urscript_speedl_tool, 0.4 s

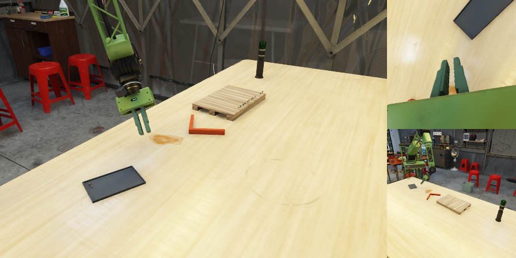R -147 431 803, 31 73 -61, -95 30 -12, 12. Base. Camera 506, 0 45 89, 100 0 0

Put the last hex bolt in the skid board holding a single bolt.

speedl(in_tool([0.125, 0.176, 0.053, 0.18, 0.27, -0.72]), a=5)
rq_move(226)
set_base([0.000, 0.000, 0.000])
